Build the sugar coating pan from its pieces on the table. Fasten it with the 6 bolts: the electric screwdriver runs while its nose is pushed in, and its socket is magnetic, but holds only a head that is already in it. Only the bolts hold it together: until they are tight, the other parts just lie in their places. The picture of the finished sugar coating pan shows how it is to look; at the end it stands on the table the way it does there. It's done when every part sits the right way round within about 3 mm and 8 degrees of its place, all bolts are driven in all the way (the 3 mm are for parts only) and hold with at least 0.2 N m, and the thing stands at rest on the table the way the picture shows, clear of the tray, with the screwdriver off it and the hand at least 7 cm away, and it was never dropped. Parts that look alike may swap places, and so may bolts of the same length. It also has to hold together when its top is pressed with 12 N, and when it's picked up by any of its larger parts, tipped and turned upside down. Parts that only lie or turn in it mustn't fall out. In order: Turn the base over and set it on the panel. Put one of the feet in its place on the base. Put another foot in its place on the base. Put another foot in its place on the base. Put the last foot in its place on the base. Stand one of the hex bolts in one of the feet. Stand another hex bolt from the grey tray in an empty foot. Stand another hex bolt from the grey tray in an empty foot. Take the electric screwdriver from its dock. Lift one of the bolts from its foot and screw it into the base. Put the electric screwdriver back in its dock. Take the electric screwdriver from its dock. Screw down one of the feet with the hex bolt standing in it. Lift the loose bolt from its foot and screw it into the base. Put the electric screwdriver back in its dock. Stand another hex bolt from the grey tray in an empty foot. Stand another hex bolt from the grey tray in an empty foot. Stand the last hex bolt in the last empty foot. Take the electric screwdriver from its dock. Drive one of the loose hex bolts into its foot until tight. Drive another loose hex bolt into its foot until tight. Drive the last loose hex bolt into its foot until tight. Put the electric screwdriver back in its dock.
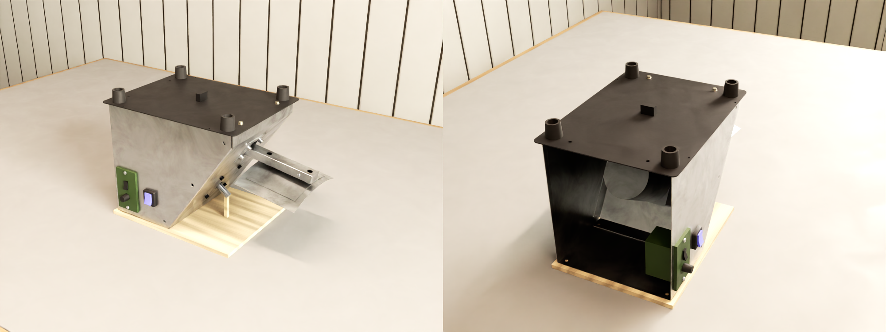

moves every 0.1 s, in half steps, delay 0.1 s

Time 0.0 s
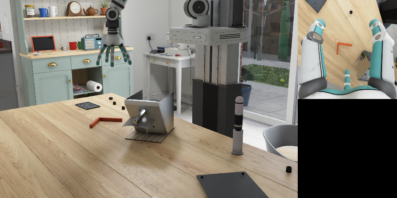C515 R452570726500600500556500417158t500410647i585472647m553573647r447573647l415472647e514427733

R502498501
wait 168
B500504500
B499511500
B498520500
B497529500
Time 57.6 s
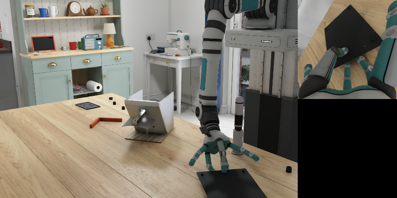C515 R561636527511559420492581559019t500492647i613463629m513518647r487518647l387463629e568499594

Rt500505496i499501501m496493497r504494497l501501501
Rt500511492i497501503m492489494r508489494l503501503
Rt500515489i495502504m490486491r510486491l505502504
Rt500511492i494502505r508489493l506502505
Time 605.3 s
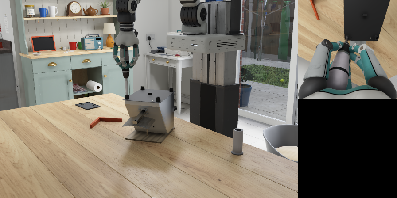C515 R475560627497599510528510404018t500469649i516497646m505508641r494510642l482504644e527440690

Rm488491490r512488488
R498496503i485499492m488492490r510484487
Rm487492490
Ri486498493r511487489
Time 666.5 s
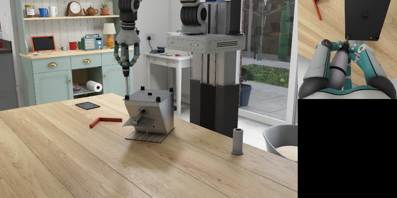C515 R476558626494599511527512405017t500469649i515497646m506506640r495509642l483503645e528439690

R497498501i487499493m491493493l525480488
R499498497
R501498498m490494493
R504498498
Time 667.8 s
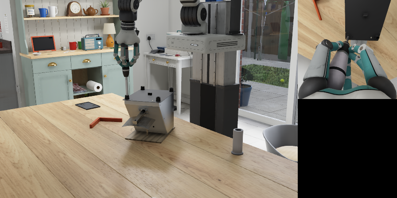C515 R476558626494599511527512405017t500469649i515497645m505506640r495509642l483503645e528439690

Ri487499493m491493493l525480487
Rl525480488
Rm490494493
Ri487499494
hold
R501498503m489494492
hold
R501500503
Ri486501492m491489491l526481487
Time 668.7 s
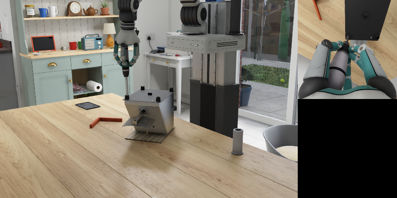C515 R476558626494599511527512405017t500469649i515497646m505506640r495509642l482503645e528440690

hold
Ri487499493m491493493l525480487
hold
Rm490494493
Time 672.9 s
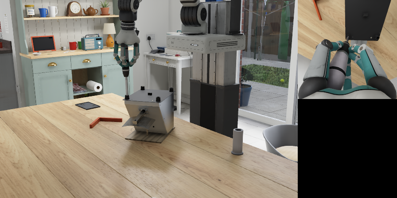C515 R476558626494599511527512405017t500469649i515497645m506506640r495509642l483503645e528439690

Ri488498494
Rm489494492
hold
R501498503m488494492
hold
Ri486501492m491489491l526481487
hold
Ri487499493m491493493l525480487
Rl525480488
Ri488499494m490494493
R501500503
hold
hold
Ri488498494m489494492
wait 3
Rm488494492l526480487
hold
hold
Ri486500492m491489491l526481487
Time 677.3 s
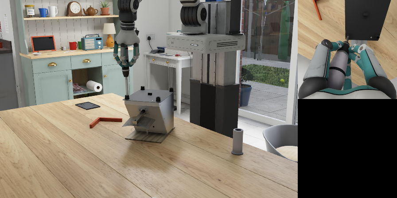C515 R476558626494599511527513405017t500469649i515497645m505506640r495509642l482503645e528440689

Ri488498494
Rm489494492
R501498503
Ri486501493m491489491l526481487
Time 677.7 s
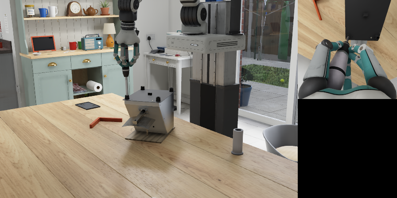C515 R476558626494599511527512405017t500469649i515497645m505506640r495509642l483503645e528439690

hold
Rt499534481i487499493m491494493l525480487
hold
Ri488499494m490494493l525480488
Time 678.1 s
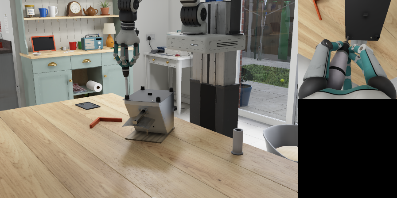C515 R476558626494599511527512405017t500468649i515497645m506505640r495509642l483503645e528440690

hold
hold
hold
Rm489494493
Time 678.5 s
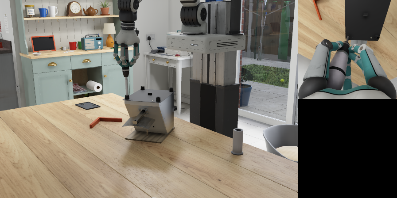C515 R476558626494599511527512405017t500469649i515497645m506506640r495509642l483503645e528440690

Ri488498494
Ri486500493m491489491l526481487
hold
Rt499534481i487499493m491494493l525480487
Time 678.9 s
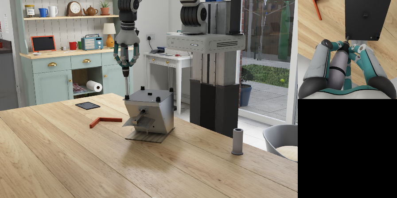C515 R476558626494599511527512405017t500468649i515497645m505506640r495509642l483503645e528440690

Rl525480488
Ri487499494m490494493
Ri488499494
hold
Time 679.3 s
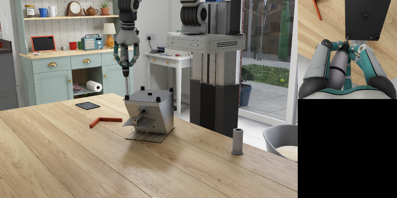C515 R476558626494599511527512405017t500468649i515497645m506506640r495509642l483503645e528440690

hold
Rm489494493
hold
hold
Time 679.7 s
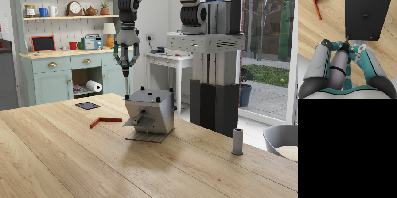C515 R476558626494599511527512405017t500468649i515497645m506506640r495509642l483503645e528440690

Ri486501493m491489491l526481487
hold
Ri487499493m491494493l525480488
hold
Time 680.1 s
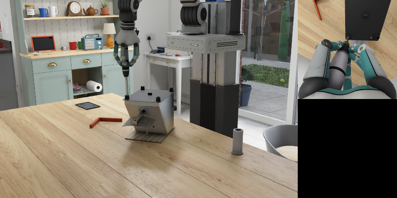C515 R476558626494599511527512405017t500468649i515497645m506505640r495509641l483503645e528440690

R501500503m490494493
Ri488499494
hold
hold
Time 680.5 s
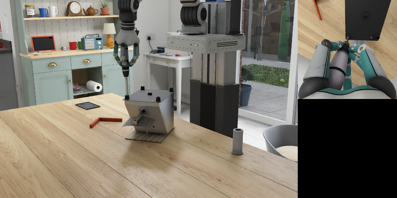C515 R475558626494599511527512405017t500468649i515497645m505506640r495509642l483503645e528440690

R501498503m489494493
hold
Ri486500493m491490491l526481487
hold
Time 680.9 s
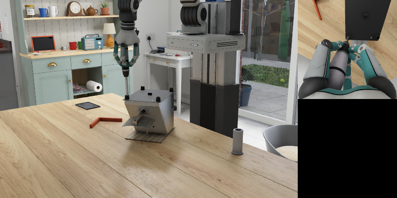C515 R475558626494599511527512405017t500468649i515497645m505506640r495509642l483503645e528440690

Ri487499493m491494493l525480487
Ri487499494l525480488
hold
Ri488499494m490494493
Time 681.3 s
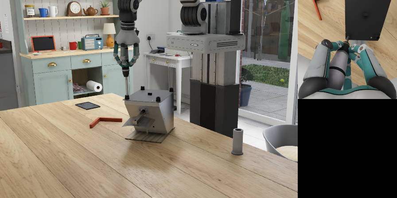C515 R475558626494599511527512405017t500468649i515497645m506506640r495509641l483503645e528440690

hold
hold
Ri486501492m491490491l526481487
hold
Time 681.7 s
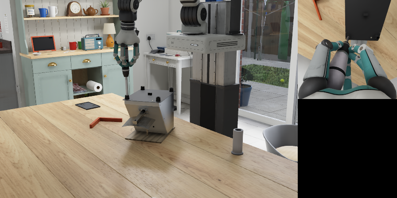C515 R475558626494599511527512405017t500468649i515497645m506506640r495509642l483503645e528440690

Ri487499494m491494494l525480488
hold
Ri488499494m490494493
hold
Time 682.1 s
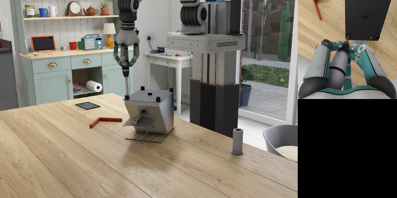C515 R475558626494599511527512405017t500468649i515497645m506506640r495509642l483503645e528440690

R502500501i486501492m491489490l526481487
R503500502m491489491
Ri487499493m491494493l525480488
R504498505
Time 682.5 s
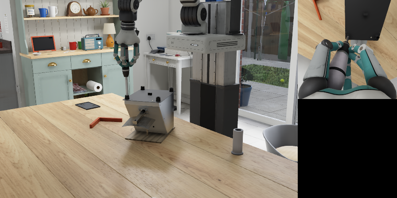C515 R476558626494599511527513405017t500468649i515497645m506505640r495509641l483503645e528440689

R503498507i488499494m490494493
R500498507
R497498508
R497498505i486501492m491490491l526481487
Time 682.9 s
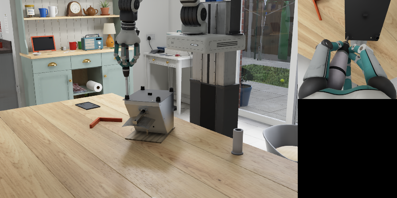C515 R476558626494599511527512405017t500468649i515497645m506506640r495509641l483503645e528439690

R496498502
R498498499i487499494m491494494l525480488
R499498497
R501498498i488499494
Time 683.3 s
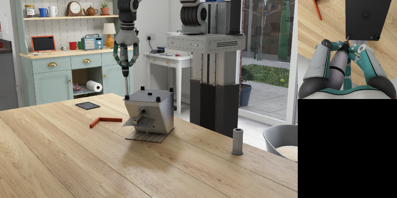C515 R475558626494599511527512405017t500468649i515497645m506505640r495509641l483503645e528440690

R504498501m490494493
R506498502i487499493m491493493
R505498503
R503496507
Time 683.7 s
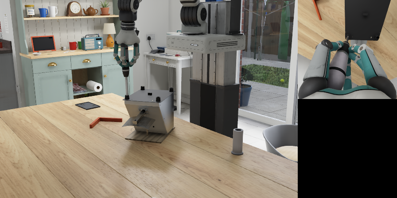C515 R476558626494599511527513405017t500468649i515497645m506506640r495509641l483503645e528440689

R502498508m490494493
R499498504i488499494
R498498503
Ri486501493m491490491l526481487
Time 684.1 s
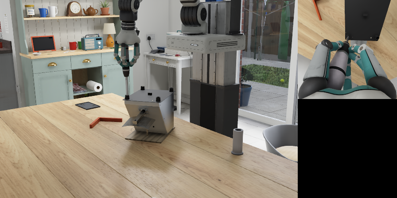C515 R476558626494599511527512405017t500468649i515497645m506506640r495509641l483503645e528439690

hold
R501498503i487499493m491494493l525480488
hold
Rm490494493
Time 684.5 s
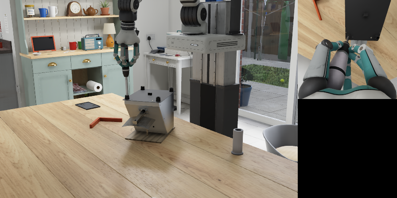C515 R476558626494599511527512405017t500468649i515497645m506505640r495509641l483503645e528439690

Ri488499494
Ri486501493m491490491l526481487
hold
Ri487499494m491494494l525480488
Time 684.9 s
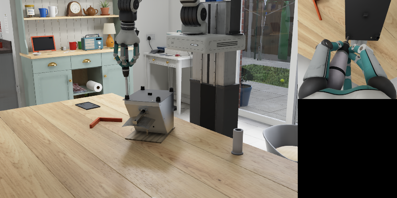C515 R476558626494599511527512405017t500468649i515497645m506505640r495509641l483503645e528440690

hold
R501500503m490494493
Ri486501492m491490491l526481487
hold
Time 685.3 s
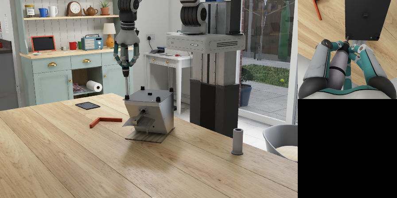C515 R476558626494599511527512405017t500468649i515497646m506506640r495509641l483503645e528440690

Ri487499493m491494493l525480488
hold
Ri488499494
Rm490494493
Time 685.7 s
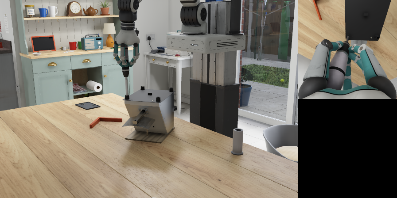C515 R475558626494599511527512405017t500468649i515497645m506505640r495509641l483503645e528440690

Ri486501493m491490491l526481487
hold
Ri487499494m491494494l525480488
R502498504
